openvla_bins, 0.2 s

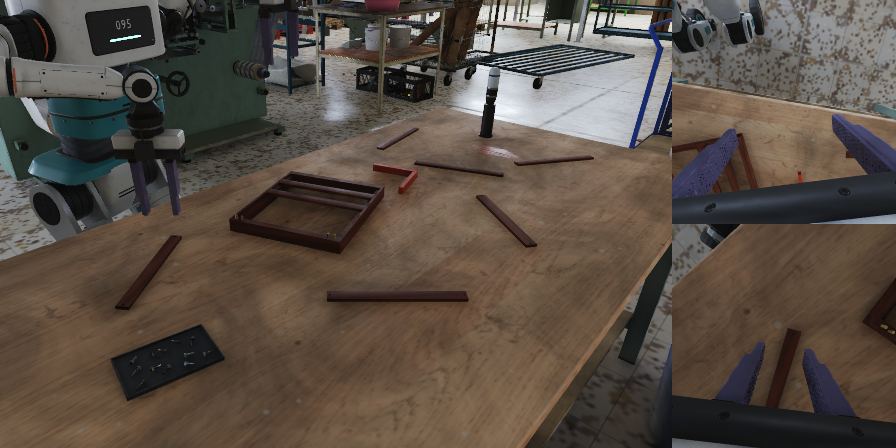R -370 -33 1067, -1 88 47, 100 -1 3, 52. L -153 -477 1430, 0 88 47, 43 -43 80, 128. Base. Camera 559, 0 -88 -47

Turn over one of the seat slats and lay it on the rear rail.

129 149 121 127 141 136 104 128 128 128 128 128 128 255 128 128 128
